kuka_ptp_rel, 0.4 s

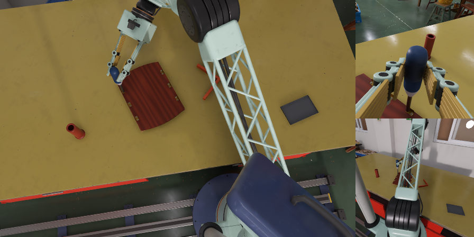R joints -20 51 85 49 88 37, 642 495 199, -67 55 -49, 63 77 0, 35. Torso joints 25. Base. Camera 97 311 1235, 30 -3 -95, -13 -99 -1

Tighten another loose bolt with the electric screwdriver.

PTP_REL {A1 0.03, A2 0.09, A3 0.04, A4 -0.01, A5 -0.08, A6 -0.12}
GRIP(25.8)
